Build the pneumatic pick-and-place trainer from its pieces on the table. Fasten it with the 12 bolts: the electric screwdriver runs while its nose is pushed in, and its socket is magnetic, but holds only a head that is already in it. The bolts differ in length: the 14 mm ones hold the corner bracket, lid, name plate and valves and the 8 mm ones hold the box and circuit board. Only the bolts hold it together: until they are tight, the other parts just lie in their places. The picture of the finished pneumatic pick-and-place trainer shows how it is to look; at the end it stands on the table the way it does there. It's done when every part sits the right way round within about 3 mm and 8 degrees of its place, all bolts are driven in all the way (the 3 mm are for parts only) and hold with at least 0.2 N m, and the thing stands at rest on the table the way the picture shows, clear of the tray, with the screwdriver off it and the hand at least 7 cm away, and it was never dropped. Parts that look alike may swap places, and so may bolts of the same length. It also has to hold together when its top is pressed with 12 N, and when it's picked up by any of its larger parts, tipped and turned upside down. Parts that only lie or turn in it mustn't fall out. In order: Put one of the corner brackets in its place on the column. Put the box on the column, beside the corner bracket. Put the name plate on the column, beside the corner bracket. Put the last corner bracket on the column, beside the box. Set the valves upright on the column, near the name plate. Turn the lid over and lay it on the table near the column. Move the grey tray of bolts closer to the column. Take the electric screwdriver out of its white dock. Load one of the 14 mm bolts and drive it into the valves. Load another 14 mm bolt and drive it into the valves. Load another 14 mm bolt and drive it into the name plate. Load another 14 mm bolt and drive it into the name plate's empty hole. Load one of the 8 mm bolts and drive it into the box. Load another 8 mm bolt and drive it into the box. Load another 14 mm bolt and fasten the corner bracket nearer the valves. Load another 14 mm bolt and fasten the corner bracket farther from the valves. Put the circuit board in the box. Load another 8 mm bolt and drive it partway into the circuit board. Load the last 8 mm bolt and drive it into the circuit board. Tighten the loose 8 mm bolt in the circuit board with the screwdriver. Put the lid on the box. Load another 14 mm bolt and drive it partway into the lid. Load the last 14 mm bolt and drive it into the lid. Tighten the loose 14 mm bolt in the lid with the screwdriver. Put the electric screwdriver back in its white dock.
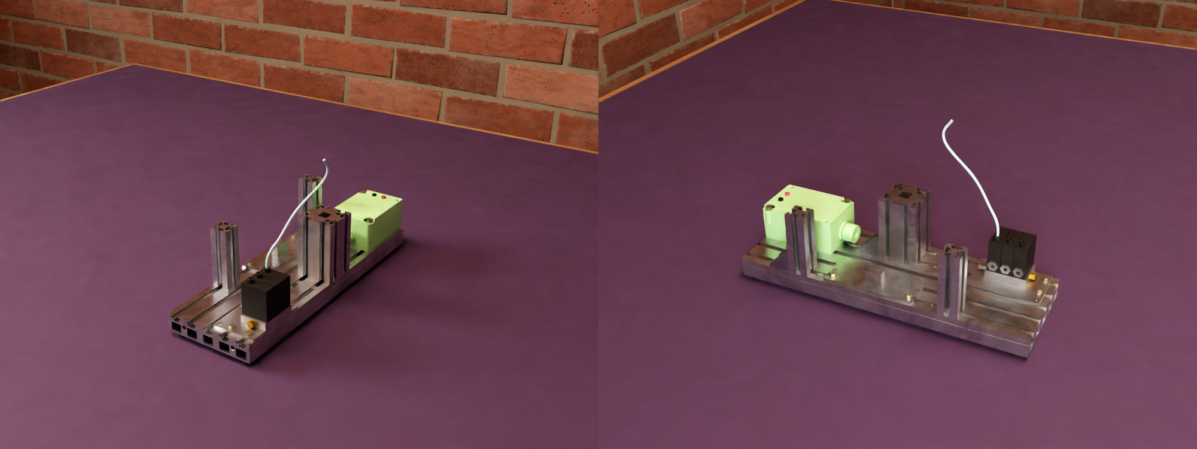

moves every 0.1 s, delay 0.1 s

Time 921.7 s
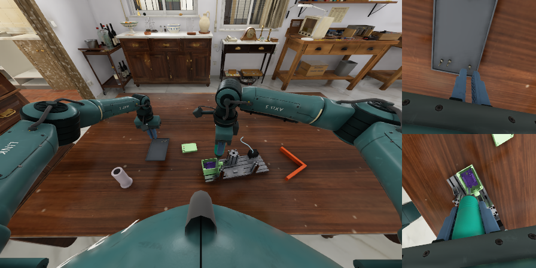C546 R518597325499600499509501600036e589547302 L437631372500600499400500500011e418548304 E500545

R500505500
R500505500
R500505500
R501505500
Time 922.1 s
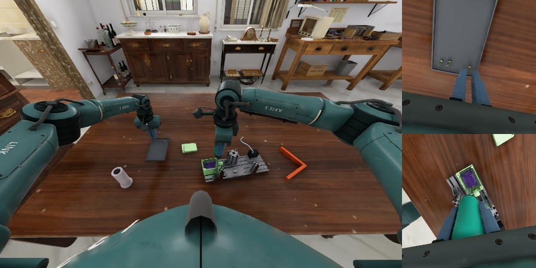C546 R518598325499600499509501600036e589547302 L437631372500600499400500500011e418549304 E500545

R501506500
R500506500
hold
hold
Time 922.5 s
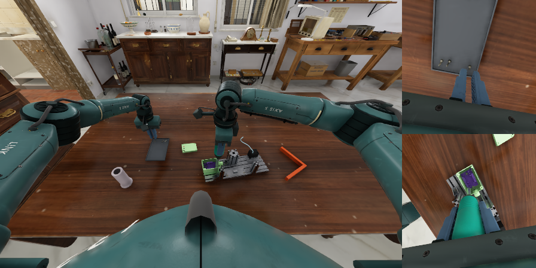C546 R518598325499600499509501600036e589547302 L437631372500600499400500500011e418549304 E500545

hold
hold
hold
R500503500e501507499
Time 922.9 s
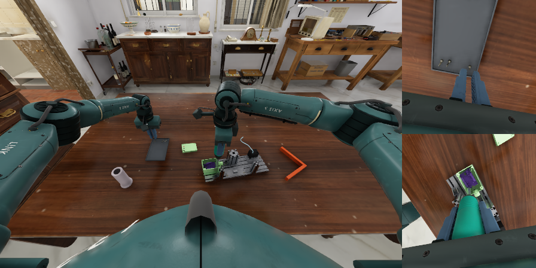C546 R518598325499600499509501600036e589547302 L437631372500600499400500500011e418548304 E500545

R500499500
R500495500
R500492500
R500488500
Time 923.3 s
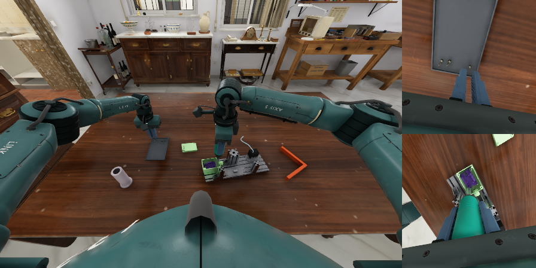C546 R518596325499600499509501600036e589547302 L437630371500600499400500500011e417548304 E500545

R500483500
R500483500
R500485500
R500486500
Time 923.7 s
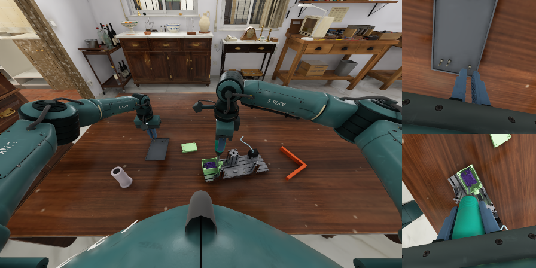C546 R518590325499600499509501600036e589544302 L437630372500600499400500500011e417548304 E500545

R500488500
R500491500
hold
hold
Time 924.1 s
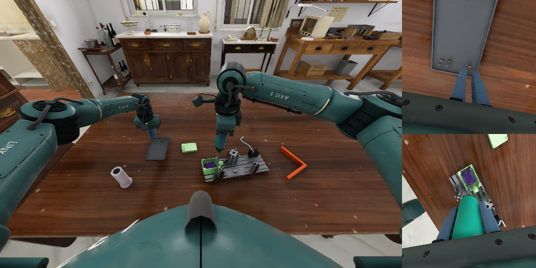C546 R518586325499600499509501600036e589543303 L437630372500600499400500500011e417548304 E500545

hold
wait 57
L500501500
L500503500
L501506500
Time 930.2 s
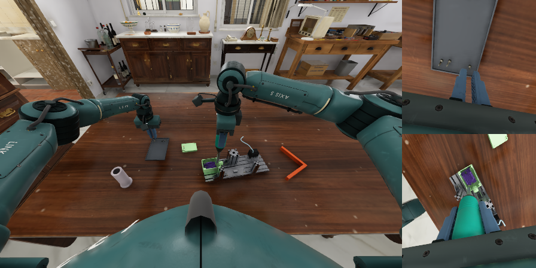C546 R518586325499600499509501600036e589543303 L437630372500600499400500500011e418548304 E500545

L501508500
L500509500
L500509500
L500507500
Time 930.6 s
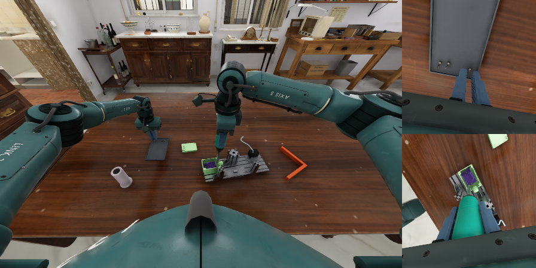C546 R518586325499600499509501600036e589543303 L437633372500600499400500500011e419550304 E500545

L500504500
hold
hold
L500500499
hold
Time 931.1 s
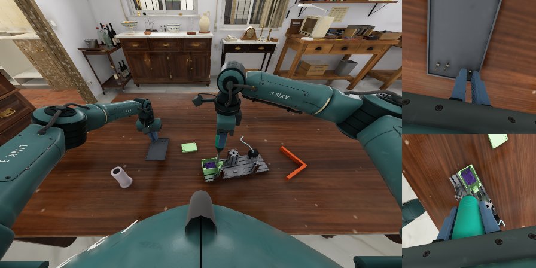C546 R518586325499600499509501600036e589543303 L437635372500600499400500500011e420552304 E500545

hold
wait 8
L500501500
hold
L500502500
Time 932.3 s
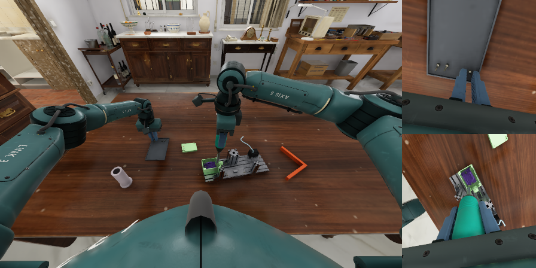C546 R518586325499600499509501600036e589543303 L437635371500600499400500500011e420552304 E500545

L500502500
L501503500
L501503500
L500503500
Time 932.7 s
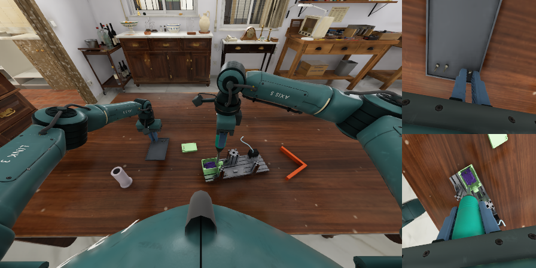C546 R518586325499600499509501600036e589543303 L437636371500600499400500500011e420553304 E500545

hold
L500501500
hold
hold
hold
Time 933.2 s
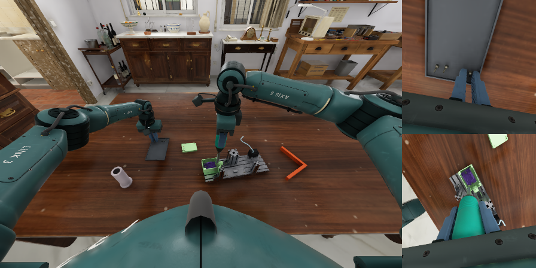C546 R518586325499600499509501600036e589543303 L437637372500600499400500500011e421553304 E500545

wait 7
L500500500500500500496
hold
hold
hold
hold
L500498500
L500495499
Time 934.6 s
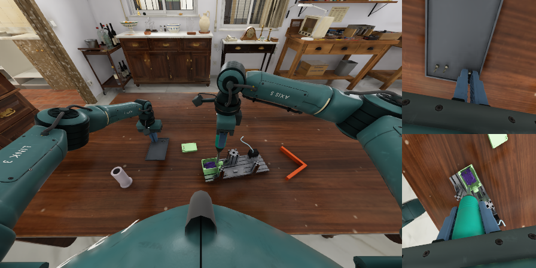C546 R518586325499600499509501600036e589543303 L437637372500600499400500500007e420553304 E500545

L501493497
L502494495
L502498494
L502503495
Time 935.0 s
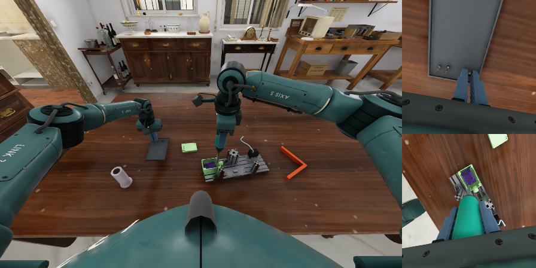C546 R518586325499600499509501600036e589543303 L438635370500600499400500500007e417550304 E500545

L501505498
L501505499
L501504500
L500502500500500501505
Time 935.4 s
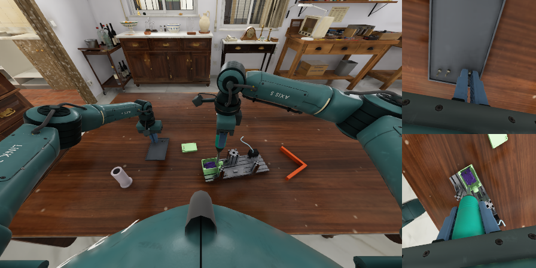C546 R518586325499600499509501600036e589543303 L438636369500600499400500500007e418551304 E500545

hold
hold
hold
L501499500
L501497500
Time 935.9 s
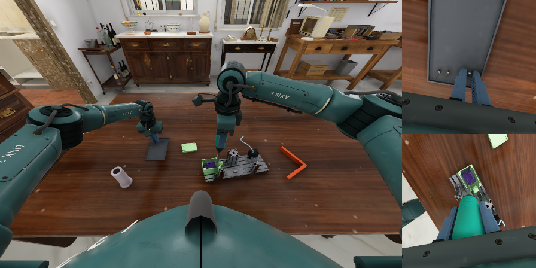C546 R518586325499600499509501600036e589543303 L438637369499600499400499500012e418551304 E500545

L500494500
L499491500500498500503
L499489501500495500500
L499488503500493500495
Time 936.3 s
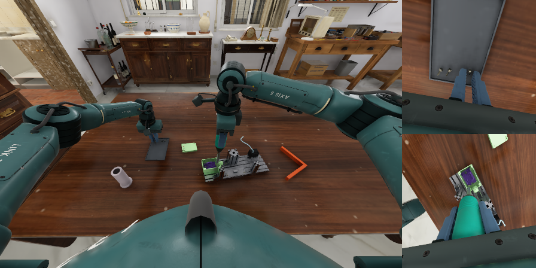C546 R518586325499600499509501600036e589543303 L438634369499600499400499498015e417549304 E500545

L500489504500492500494
L500492503500493500500
L500495502500495500500
hold
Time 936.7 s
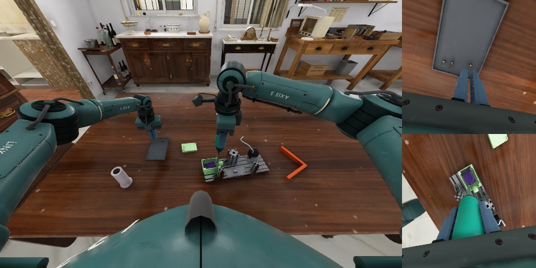C546 R518586325499600499509501600036e589543303 L438630371499600499401499489007e417548304 E500545

hold
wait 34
L500501500
L499503500
L499507500
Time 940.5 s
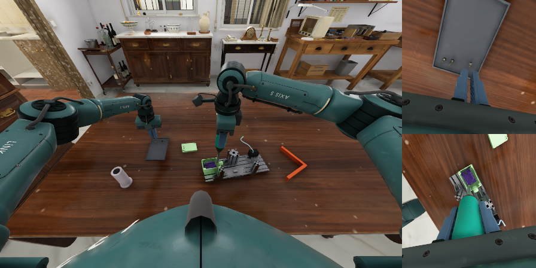C546 R518586325499600499509501600036e589543303 L438630371499600499401499487007e417548304 E500545

L499511500
L500513500
L500511500
L500509500
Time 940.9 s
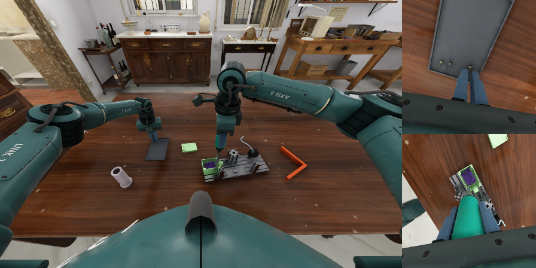C546 R518586325499600499509501600036e589543303 L438635371499600499401499487007e419551304 E500545

L500507499
L500504499
L500502500
L499501500501500500493
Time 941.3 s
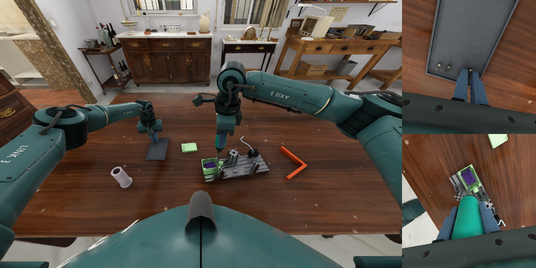C546 R518586325499600499509501600036e589543303 L438637371499600499401499487007e420552304 E500545

hold
L499501500
hold
R499498502500502500500 L500500500
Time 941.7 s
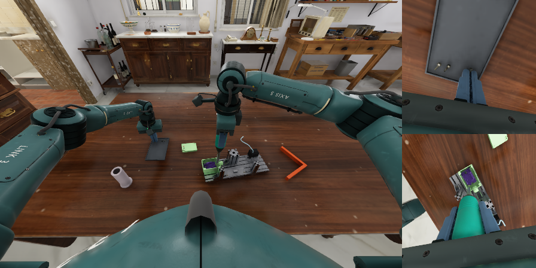C546 R518586325499600499509501600036e589543303 L437637371499600500401499487002e419552304 E500545

R499496507501505500500 L500497500
R499493516501510500500 L501492500499499499500
R499490526500516500500 L502486500
R499488535500522500500 L507483499498496497500
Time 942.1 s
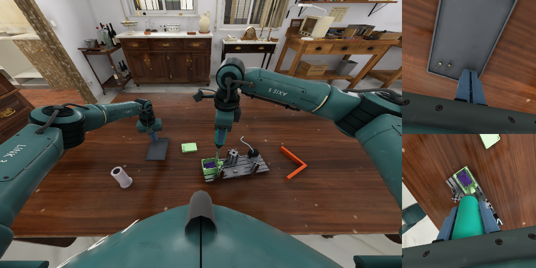C546 R517585330499600499520501598036e588542303 L438635371500600499401500486002e419551304 E500545

R499486542501526500500 L515484497496492494500
R498484546501529500500 L526486495492487489500
R498484547501530500500 L538490493489481484500
R498487544501528500500 L546494492487477480500
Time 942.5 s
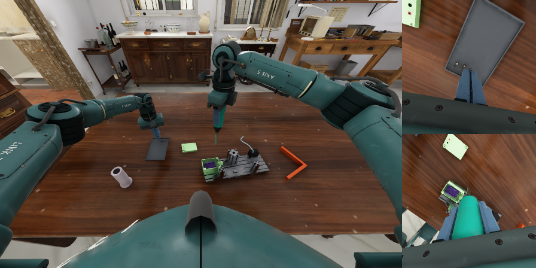C546 R517579350499600499560501580036e577537307 L448628369516598490406512467002e421550305 E500545

R499491537501524500500 L550496493486475479500
R499497528501518500500 L551496493485474478500
R500503518501511500500 L552495494485473478500e507513498
R500507509501505500500 L551494494486473477500
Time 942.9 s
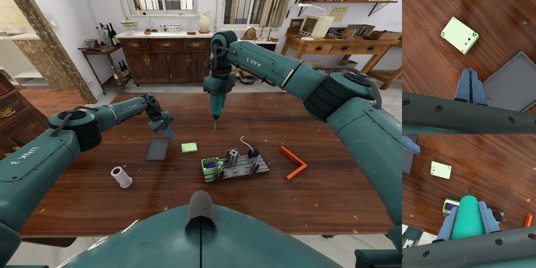C546 R517578362499600500579501561036e568535309 L469626366550585483432527432002e426557305 E500545

R500507503 L551493495486474478500
R500504501 L551493495485473477500
R500501500 L550493497486473478500
L549493498486473477500
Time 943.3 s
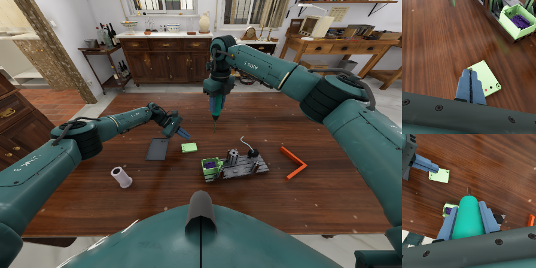C546 R517580363499600501580501560036e568536309 L490624365578562493472525407002e422564302 E500545

L548493498486474477500
L545494499486475479500
L541494499488477481500
L532495499491481485500
